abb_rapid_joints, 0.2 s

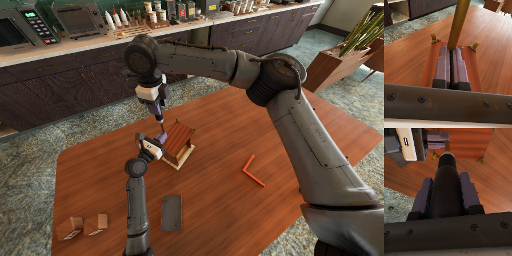R joints 104 22 -90 82 102 -96 14, 573 -75 438, 1 1 -100, 73 -69 0, 34. L joints 20 -6 -19 97 56 -46 133, 574 -62 259, 55 -83 -4, -83 -55 0, 2. Torso joints 383. Base. Head -27 54. Camera 225 -33 762, 52 -27 -81, -45 -89 0
T_ROB_R: MoveAbsJ [103.9,21.8,-90.3,82.0,102.2,-95.9,14.1], vmax, fine, tool0;
T_ROB_R: g_MoveTo 34.1;
T_ROB_L: MoveAbsJ [20.0,-5.8,-18.7,97.2,56.5,-45.9,133.5], vmax, fine, tool0;
T_ROB_L: g_MoveTo 2.5;
Set_torso [382.5];
Set_base [0.0,0.0,0.0];
Set_head [-27.0,53.9];

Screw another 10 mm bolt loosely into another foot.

T_ROB_R: MoveAbsJ [103.9,21.8,-90.3,82.0,102.1,-95.8,14.1], vmax, fine, tool0;
T_ROB_R: g_MoveTo 0.0;
T_ROB_L: MoveAbsJ [20.0,-5.8,-18.7,97.3,56.4,-45.9,133.6], vmax, fine, tool0;
T_ROB_L: g_MoveTo 20.5;
Set_base [0.1,0.0,0.0];
Set_head [-27.1,53.9];
